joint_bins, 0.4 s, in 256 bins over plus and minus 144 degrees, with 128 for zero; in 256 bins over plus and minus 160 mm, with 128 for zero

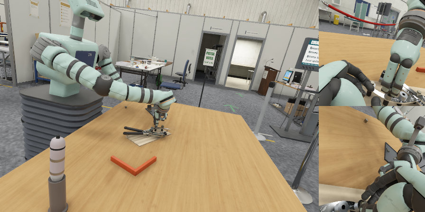R joints 77 21 -54 42 130 -94 -56, 581 -32 52, 0 1 -100, -34 94 1, 4, tips 13 31 104, 20 47 105, 6 47 105. L joints 38 12 -9 76 87 -67 30, 574 17 55, -22 -84 -50, -97 26 0, 5, tips 15 -27 90, 15 -52 92, 5 -36 62. Torso joints 206. Base. Camera 739 -944 449, -16 94 -30, 97 21 14

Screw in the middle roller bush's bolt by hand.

123 137 125 147 115 147 150 0 128 129 127 127 128 128 128 128 128 128 128 128 128 128 128 128 13 128 128 128 128 128 128 128 128 128 128 128 128 128
